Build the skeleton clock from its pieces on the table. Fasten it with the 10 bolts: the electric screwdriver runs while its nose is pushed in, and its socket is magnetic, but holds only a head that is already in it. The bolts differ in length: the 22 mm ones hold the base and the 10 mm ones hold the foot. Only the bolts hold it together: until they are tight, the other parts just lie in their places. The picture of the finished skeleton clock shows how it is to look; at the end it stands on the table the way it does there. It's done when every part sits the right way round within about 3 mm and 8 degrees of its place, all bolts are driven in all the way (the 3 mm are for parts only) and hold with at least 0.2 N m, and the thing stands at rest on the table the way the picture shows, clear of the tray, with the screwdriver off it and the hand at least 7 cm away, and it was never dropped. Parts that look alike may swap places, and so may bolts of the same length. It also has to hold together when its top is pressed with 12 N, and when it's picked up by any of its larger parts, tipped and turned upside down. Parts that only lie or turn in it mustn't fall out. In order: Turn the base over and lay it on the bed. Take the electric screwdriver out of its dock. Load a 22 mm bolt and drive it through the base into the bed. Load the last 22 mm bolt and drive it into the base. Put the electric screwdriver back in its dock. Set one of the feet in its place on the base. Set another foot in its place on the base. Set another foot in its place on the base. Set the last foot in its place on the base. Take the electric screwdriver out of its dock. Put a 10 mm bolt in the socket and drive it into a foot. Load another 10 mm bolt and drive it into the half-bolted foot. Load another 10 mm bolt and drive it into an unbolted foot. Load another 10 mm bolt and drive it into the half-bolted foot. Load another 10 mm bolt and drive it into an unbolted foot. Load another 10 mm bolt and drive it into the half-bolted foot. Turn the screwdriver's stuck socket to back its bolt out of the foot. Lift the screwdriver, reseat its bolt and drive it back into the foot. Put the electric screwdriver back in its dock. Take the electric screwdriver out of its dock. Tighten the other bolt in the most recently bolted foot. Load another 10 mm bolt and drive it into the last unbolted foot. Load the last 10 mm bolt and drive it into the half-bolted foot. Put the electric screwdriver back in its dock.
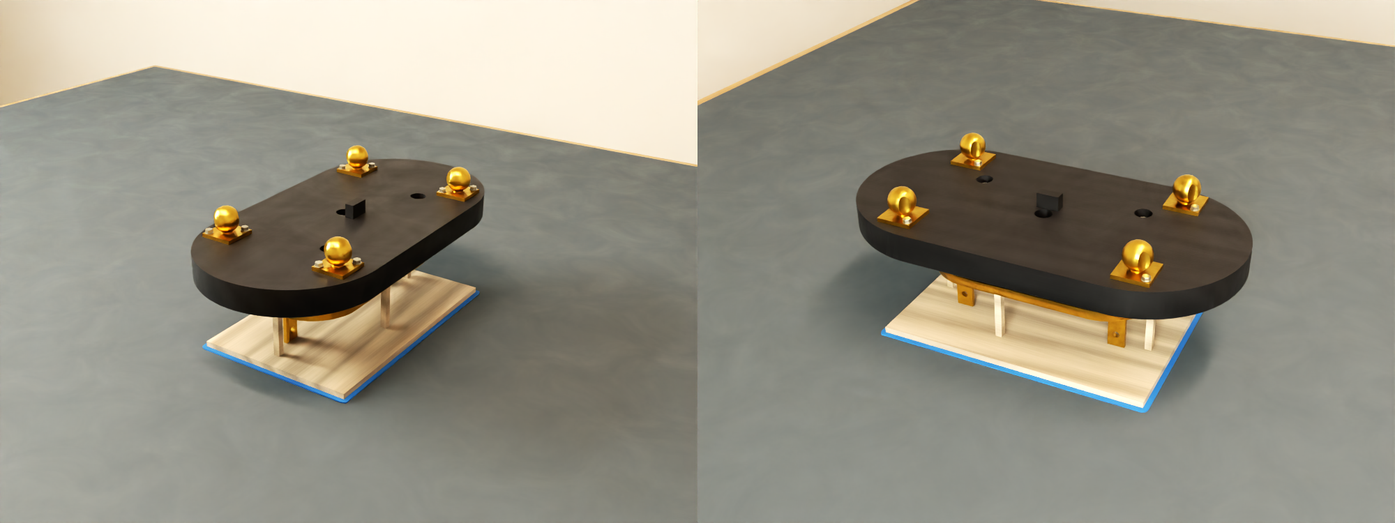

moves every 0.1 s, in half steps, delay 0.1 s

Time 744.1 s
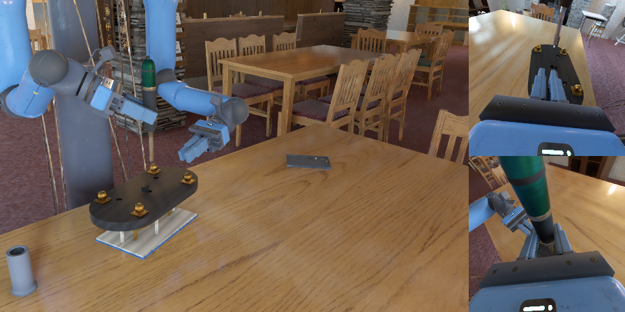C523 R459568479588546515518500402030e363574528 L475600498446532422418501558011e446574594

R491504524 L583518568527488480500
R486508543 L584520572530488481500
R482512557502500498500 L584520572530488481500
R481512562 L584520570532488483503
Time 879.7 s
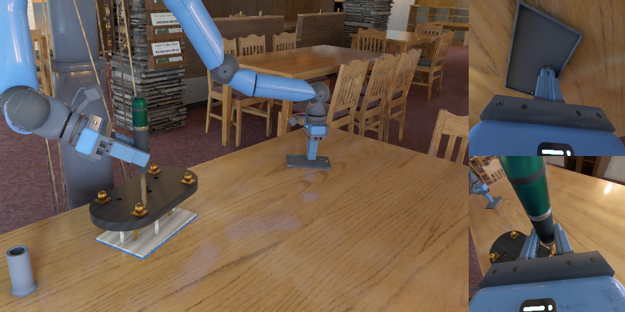C523 R459582453588545516518500402030e371573513 L574639595500600499489501599002e497562592

R502506510
R501508506
R500508502
R500508500
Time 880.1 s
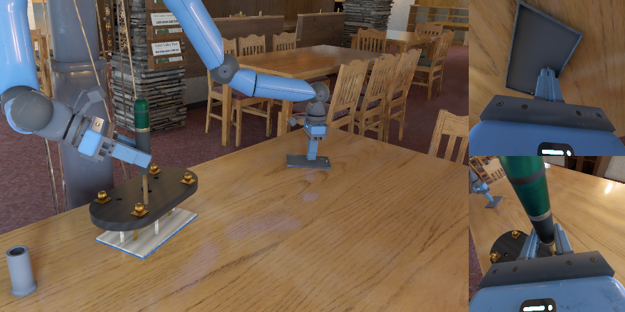C523 R459583455588544516518500402030e370573514 L574639595500600499489501599002e497562592

R500506500
R500506500
R500506500
R500506500
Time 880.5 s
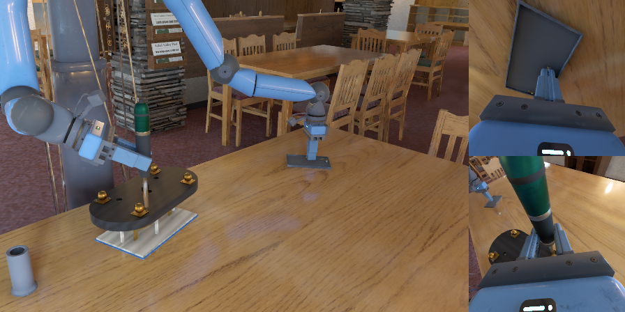C523 R459585455588545516518500402030e370573515 L574639595500600499489501599002e497562592

hold
R500500502
hold
hold
